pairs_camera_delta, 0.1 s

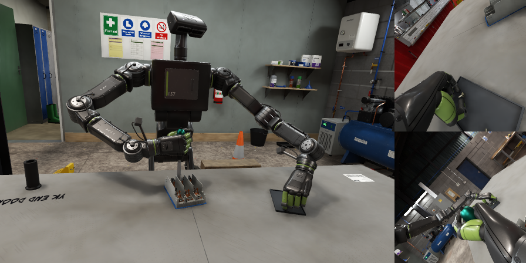R -28 11 911, 58 -25 78, 81 6 -58, 0, tips 35 64 103, 20 38 68, 6 37 68, -9 33 63, -22 31 61. L 315 266 811, -6 97 25, 65 -15 75, 7, tips 18 -31 106, 18 -63 107, 7 -44 74, -10 -40 66, -21 -38 59. Base. Camera 441, 6 -97 -25

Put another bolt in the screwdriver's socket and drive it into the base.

R: position x=+0 y=+0 z=+0 rotation rx=-0.2 ry=-0.1 rz=+0.2 thumb thumb_x=-1 thumb_y=+1 thumb_z=+0 index index_x=+0 index_y=+9 index_z=-10 middle middle_x=-1 middle_y=+8 middle_z=-13 ring ring_x=-1 ring_y=+11 ring_z=-10 little little_x=+0 little_y=+10 little_z=-12 | L: position x=+0 y=+2 z=+1 rotation rx=+0.2 ry=+0.0 rz=-0.1 grip=-7 thumb thumb_x=+0 thumb_y=-5 thumb_z=-2 index index_x=+1 index_y=+5 index_z=-2 middle middle_x=+0 middle_y=+0 middle_z=-3 ring ring_x=+0 ring_y=+0 ring_z=-3 little little_x=+0 little_y=-1 little_z=-3 | base forward=+0 left=+0 turn_left=+0.0
